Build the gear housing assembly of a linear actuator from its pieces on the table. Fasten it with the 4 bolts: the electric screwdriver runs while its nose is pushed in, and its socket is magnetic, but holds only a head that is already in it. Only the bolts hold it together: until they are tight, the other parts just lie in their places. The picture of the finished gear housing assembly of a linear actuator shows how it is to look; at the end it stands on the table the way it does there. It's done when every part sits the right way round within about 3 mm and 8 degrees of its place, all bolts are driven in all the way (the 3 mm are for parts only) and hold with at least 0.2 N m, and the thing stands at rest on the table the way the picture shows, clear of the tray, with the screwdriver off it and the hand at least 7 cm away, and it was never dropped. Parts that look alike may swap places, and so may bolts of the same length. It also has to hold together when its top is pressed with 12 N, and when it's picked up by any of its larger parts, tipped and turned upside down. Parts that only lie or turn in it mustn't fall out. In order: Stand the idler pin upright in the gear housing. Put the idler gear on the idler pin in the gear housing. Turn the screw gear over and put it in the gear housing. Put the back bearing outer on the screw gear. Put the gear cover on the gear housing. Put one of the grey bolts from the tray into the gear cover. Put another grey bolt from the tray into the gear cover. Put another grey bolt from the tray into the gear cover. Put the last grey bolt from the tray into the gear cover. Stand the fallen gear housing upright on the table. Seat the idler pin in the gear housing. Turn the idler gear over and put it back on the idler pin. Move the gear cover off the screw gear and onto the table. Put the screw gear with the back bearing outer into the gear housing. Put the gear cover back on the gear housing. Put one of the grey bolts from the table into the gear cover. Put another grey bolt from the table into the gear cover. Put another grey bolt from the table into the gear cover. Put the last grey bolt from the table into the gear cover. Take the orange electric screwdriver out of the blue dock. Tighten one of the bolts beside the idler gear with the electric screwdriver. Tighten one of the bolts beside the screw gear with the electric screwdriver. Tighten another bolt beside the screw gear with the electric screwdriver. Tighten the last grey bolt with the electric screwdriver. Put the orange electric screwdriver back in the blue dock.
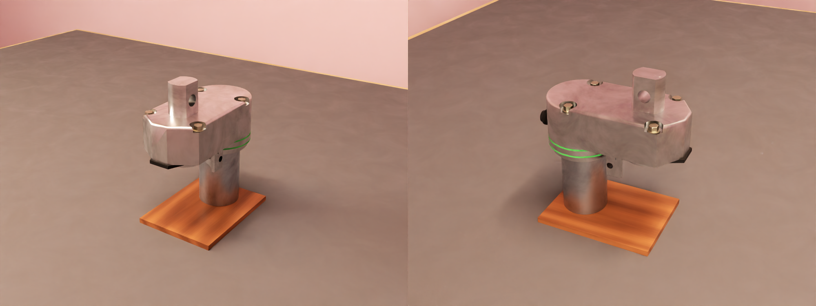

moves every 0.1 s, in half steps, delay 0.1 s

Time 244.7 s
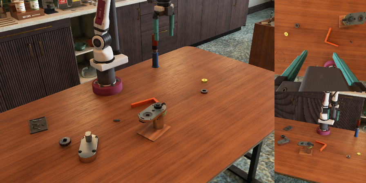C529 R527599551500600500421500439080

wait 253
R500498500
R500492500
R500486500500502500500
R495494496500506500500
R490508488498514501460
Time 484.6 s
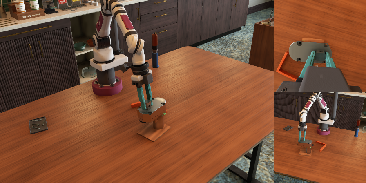C529 R504647480513598488433499426030

hold
hold
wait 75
R500502500500500500514
R500502500500500500511
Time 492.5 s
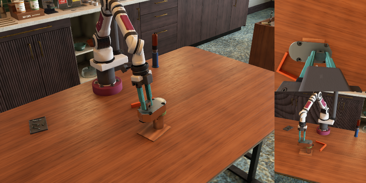C529 R504647480513598488433500426030

hold
hold
R500498500
R498488501
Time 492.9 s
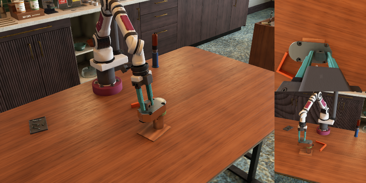C529 R504648480513598488433500426041

R497476502
R495462503
R493454504
R493462504
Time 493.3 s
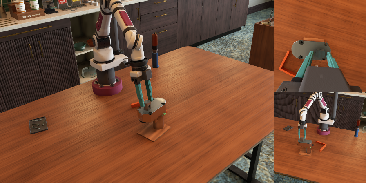C529 R503642480513598488433500426041

R497476502
hold
hold
R500500500
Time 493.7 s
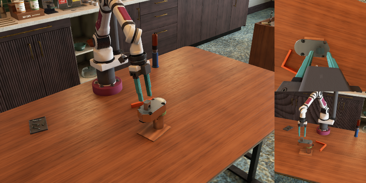C529 R502637481513598488433500426041

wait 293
R500498500
R500490500
R498484501500502500500
R489488502500508500500
R474498504500516500469
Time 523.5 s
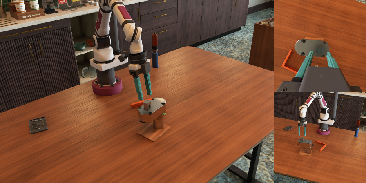C529 R502635481513598488433500426041

R455508507501528502500
R437514509503538501500
R426518511504544502500
R420520512504548502500
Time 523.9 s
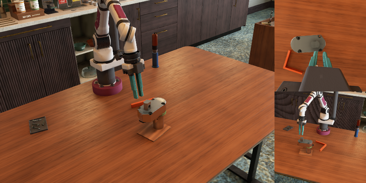C529 R493637482510599486420500440010

R419522513504552502500
R417522514502552503500
R416522517502552503500
R416520517501552502500
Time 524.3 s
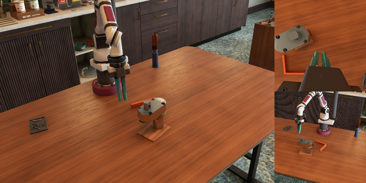C529 R477641485504599486404500472010

R415518515501552502500
R415518515502552503500
R414520516502552503500
R412522515502552503500
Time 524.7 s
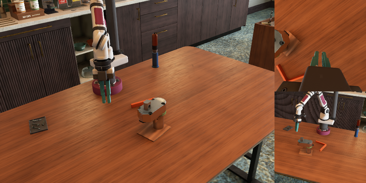C529 R459645488499599486400500509010

R412522515501552502500
R412522515501552502500
R414520516502552503500
R416520517500552504500
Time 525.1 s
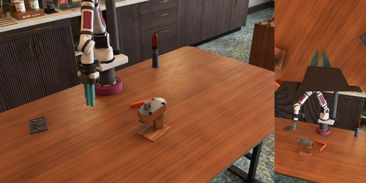C529 R441649491494599488411500545010

R416520517500552504500
R415522518500552504500
R416522517500552504500
R416522517499552506500
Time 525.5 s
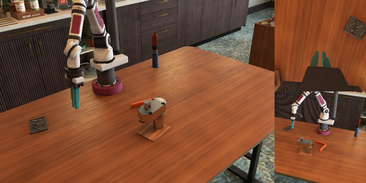C529 R423654495489599492433498575010

R417522514499552506500
R417520514498552504500
R417520514499552503500
R417520514499552506500
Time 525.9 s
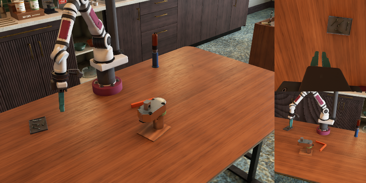C529 R408658498485599496461497592010

R415520515499552506500
R418520516499552506500
R422520516499548506500
R429518514500544507500
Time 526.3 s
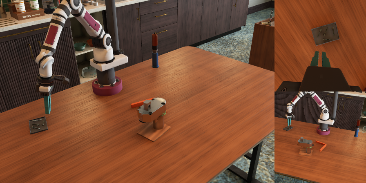C529 R389663502483599502502498600010

R439514512499536506500
R451512509499530506500
R465512505500520504500
R476514503499514503500
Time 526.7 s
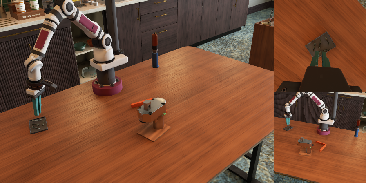C529 R378665505482598507527499596010

R485520502499508503500
R489528505
R493528504500502500500
R497522502
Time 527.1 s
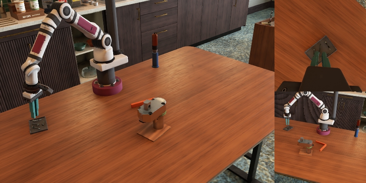C529 R373670506481598508536499593010

R500510500
hold
hold
hold
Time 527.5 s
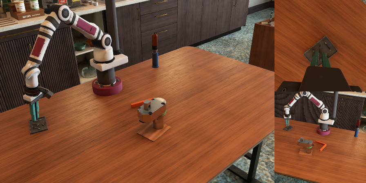C529 R373673506481598509537499593010

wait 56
R500504500
R497512499
R496520500
R496526500
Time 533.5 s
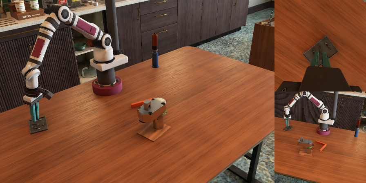C529 R372675506481598509537499593010

R494528499
R497524499
R497516499
R498512501
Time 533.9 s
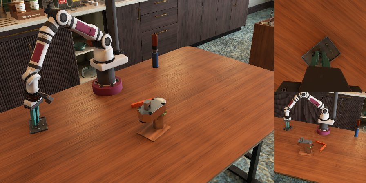C529 R372680506481598509537499593010

R500508500
R500506500
hold
R500502500
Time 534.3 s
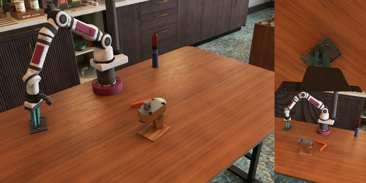C529 R371681506481598509537499593010

R500502500500500500490
hold
hold
hold
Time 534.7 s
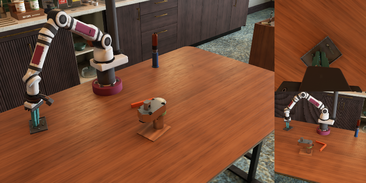C529 R371682506481598509537499593004

hold
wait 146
R500496500
R502484499
R503474498498500501500
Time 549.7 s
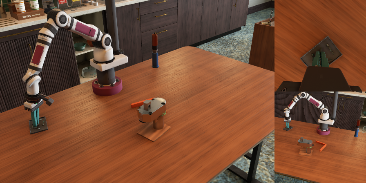C529 R371682506481598509537499593004

R508466497
R521462496494498499500
R542460492486498497500
R564458488481496496500
